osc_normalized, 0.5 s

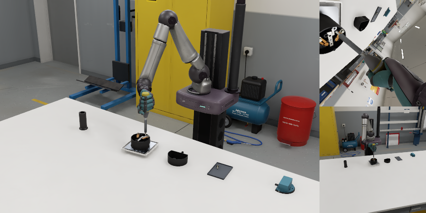R 544 -39 223, 100 6 -6, -6 99 -14, 0, tips 36 65 102, 19 34 73, 5 33 72, -9 29 68, -21 28 67. Base. Camera 1727 956 880, -74 -55 -38, -60 80 1

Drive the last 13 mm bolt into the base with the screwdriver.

[-0.020, 0.005, -0.024, 0.000, 0.000, 0.000, 1.00, 0.000, 0.000, 0.000, 0.011, 0.000, 0.000, 0.000, 0.000, 0.000, 0.000, 0.000, 0.000, 0.000, 0.000, 0.000, 0.000, 0.000, 0.000]
